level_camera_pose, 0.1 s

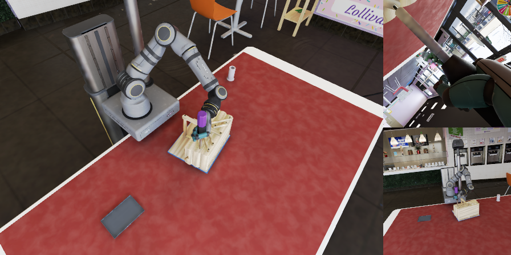R 1 685 492, -88 13 -46, 47 9 -88, 0, tips 31 55 85, 16 28 62, 4 28 61. Base. Camera 946, 1 79 61, 100 -1 0
R500671373412513454547509412000t500500500i500500500m500500500 B500500500

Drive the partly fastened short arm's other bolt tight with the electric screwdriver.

R500672373412512454547509412000t498507496i502508481m501510486
